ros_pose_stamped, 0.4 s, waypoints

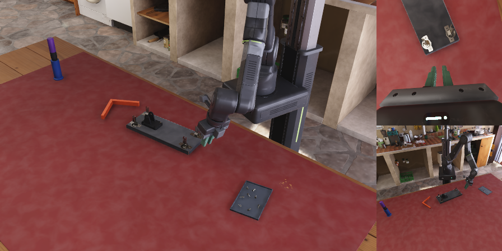R 457 210 75, 6 -32 -94, -99 -13 -2, 14. Base. Camera 1079 1170 971, -40 -70 -59, -87 50 0
pose: {position: {x: 0.4571, y: 0.2100, z: 0.0753}, orientation: {x: 0.739, y: -0.652, z: 0.130, w: 0.105}}
gripper: {position: 0.0142}
base: {forward: 0.0000, left: 0.0000, turn_left: 0.000}

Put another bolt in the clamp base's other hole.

pose: {position: {x: 0.4397, y: 0.3006, z: 0.0753}, orientation: {x: 0.825, y: -0.493, z: 0.237, w: 0.143}}
gripper: {position: 0.0115}
base: {forward: 0.0000, left: -0.0001, turn_left: 0.000}
